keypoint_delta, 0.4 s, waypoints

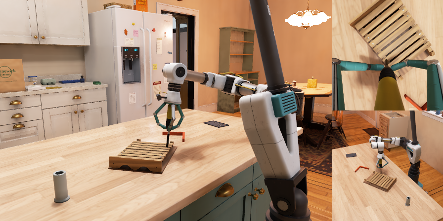R 3 345 1143, -15 99 -7, -15 5 99, 20, tips 0 -16 166, 12 8 166, -17 9 166. Base. Camera 446, 0 20 98, 100 1 0

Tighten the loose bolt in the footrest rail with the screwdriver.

R479498483526506535530501506t500521486i482490487m528480477 B500500500
